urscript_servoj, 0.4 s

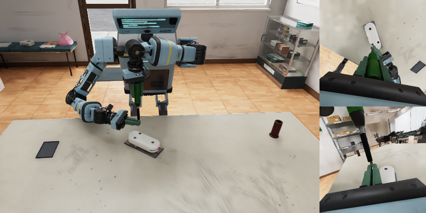R joints 51 39 -38 110 -65 30 -68, 500 -60 120, 33 94 0, 94 -33 -2, 3. L joints 138 1 -84 72 105 -101 94, 503 -54 286, 0 0 -100, 34 -94 0, 30. Torso joints 359. Camera 1402 -4 785, -84 5 -54, 6 100 0
servoj([0.8966, 0.6835, -0.6552, 1.9270, -1.1285, 0.5232, -1.1864]) # right
rq_move(249) # right
servoj([2.4002, 0.0116, -1.4720, 1.2583, 1.8264, -1.7578, 1.6340]) # left
rq_move(186) # left
set_torso([0.359])

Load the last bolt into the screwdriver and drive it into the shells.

servoj([0.9035, 0.6820, -0.6596, 1.9315, -1.1365, 0.5176, -1.1819]) # right
rq_move(241) # right
servoj([2.4013, 0.0104, -1.4713, 1.2558, 1.8275, -1.7598, 1.6327]) # left
rq_move(254) # left
